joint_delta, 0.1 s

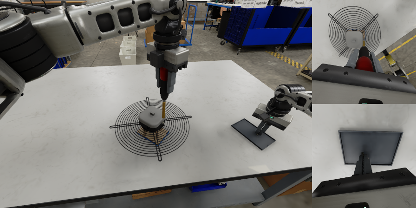R joints 66 54 -76 56 -98 77 -130, 508 -460 775, 0 0 -100, 74 68 0, 2. L joints 101 3 -86 66 -82 99 16, 486 -28 1026, 0 -1 -100, -74 -67 0, 35. Torso joints 372. Base. Head 0 40. Camera 125 0 1255, 77 0 -64, 0 -100 0

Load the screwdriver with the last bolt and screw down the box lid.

R499500499498500500500498 L501499501500501501501490 B500500500 E499500
